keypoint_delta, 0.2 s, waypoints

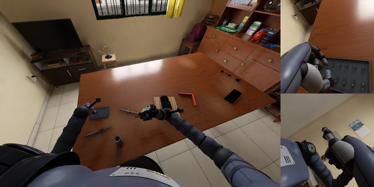R 25 400 167, -48 -27 -83, -58 -62 53, 0, tips 65 96 78, 22 42 85, 5 39 79, -11 37 75, -29 43 74. L -351 636 359, 13 98 16, 70 2 -71, 3, tips 17 -34 106, 18 -60 108, 6 -43 74, -10 -40 66, -21 -39 59. Base. Head 9 50. Camera 696, 0 77 64, 100 0 0

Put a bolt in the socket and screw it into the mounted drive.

R500499500500501499500501499t500499501i500500493m500501493r500501496l500500499 L532518511489501512492500502t500500501i500500501m500500500r500500500l500500500 B500500500 E500500
